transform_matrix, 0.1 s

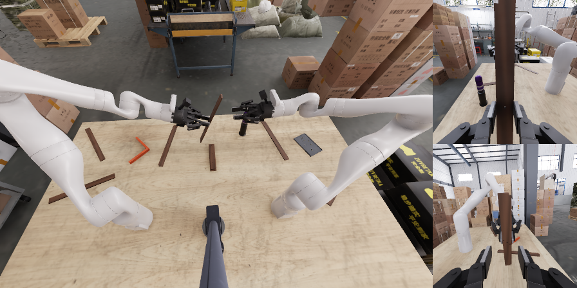R 403 -136 319, 0 100 -7, 100 -1 -6, 43. L 409 12 276, -1 -94 -35, -100 1 1, 28. Camera -89 -5 814, 56 -4 -83, -7 -100 0
right matrix: 0.065 0.998 0.004 0.403 0.074 -0.009 0.997 -0.136 0.995 -0.064 -0.074 0.319; gripper: 0.043
left matrix: 0.004 -1.000 -0.012 0.409 -0.349 0.010 -0.937 0.012 0.937 0.008 -0.349 0.276; gripper: 0.028

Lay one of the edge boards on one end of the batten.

right matrix: 0.200 0.980 0.003 0.410 0.221 -0.048 0.974 -0.172 0.955 -0.194 -0.226 0.294; gripper: 0.037
left matrix: 0.004 -1.000 -0.010 0.414 -0.543 0.006 -0.840 0.008 0.840 0.009 -0.542 0.255; gripper: 0.018
